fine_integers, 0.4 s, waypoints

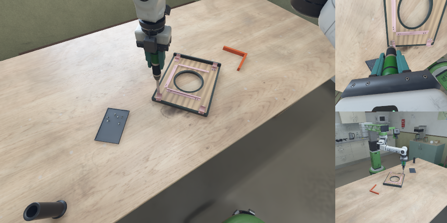R 867 -17 192, 0 -1 -100, -69 -72 0, 31. Base. Head -31 59. Camera 500 160 547, 44 -27 -86, -52 -85 0
86744,-1709,19180,29125,-11647,54,3080,0,0,0,-5457,10326

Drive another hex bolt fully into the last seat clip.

86577,-1854,19075,29115,-11649,76,43,5,8,-5,-5460,10327
